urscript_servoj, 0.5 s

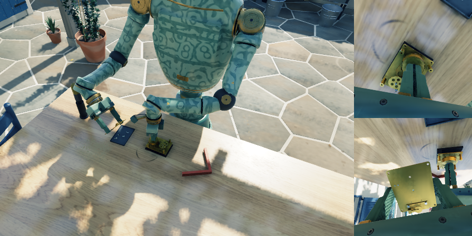R joints 20 22 -7 90 100 -96 -53, 487 -174 157, 23 76 -61, -97 11 -23, 73. L joints 47 3 -73 77 75 -106 30, 401 -29 60, 1 -3 -100, -94 -33 0, 3. Torso joints 399. Base. Camera 1054 351 983, -64 -26 -72, -41 91 3
servoj([0.3478, 0.3820, -0.1294, 1.5751, 1.7396, -1.6717, -0.9227]) # right
rq_move(86) # right
servoj([0.8188, 0.0604, -1.2777, 1.3475, 1.3043, -1.8531, 0.5152]) # left
rq_move(249) # left
set_torso([0.399])
set_base([0.000, 0.000, 0.0000])

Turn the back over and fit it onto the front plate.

servoj([0.3473, 0.3825, -0.1290, 1.5762, 1.7409, -1.6718, -0.9223]) # right
rq_move(110) # right
servoj([0.8241, 0.0400, -1.2894, 1.3196, 1.3059, -1.8755, 0.5297]) # left
rq_move(254) # left
